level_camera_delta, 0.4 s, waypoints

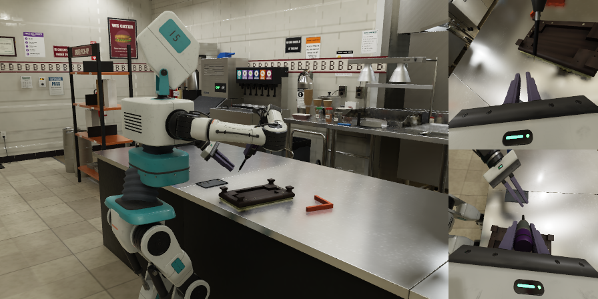R 120 372 1745, -34 78 53, 85 1 52, 33. L 35 477 1871, 75 66 2, -27 33 -90, 16. Base. Camera 588, 0 20 98, 100 0 0

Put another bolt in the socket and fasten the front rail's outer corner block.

R473499443467531493467 L482510517480457505500 B500500500
